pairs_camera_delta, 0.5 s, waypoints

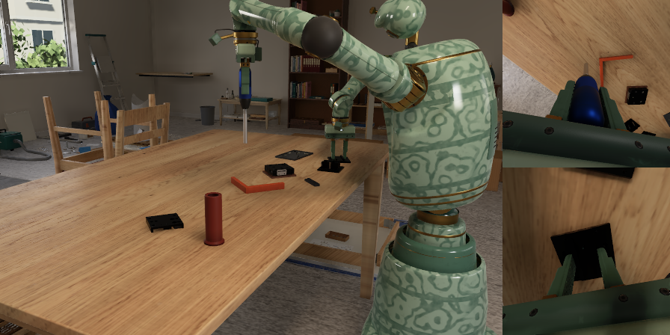R 345 -46 1813, 1 97 25, -100 0 4, 34. L -18 -216 1273, -1 97 24, -6 -24 97, 34. Base. Camera 427, 0 -97 -25

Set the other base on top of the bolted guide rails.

R: position x=-8 y=-38 z=-17 rotation rx=+0.1 ry=+5.1 rz=+1.6 grip=-33 | L: position x=+0 y=-1 z=+0 rotation rx=+0.6 ry=-0.1 rz=+0.0 grip=-34 | base forward=+0 left=+0 turn_left=+0.0
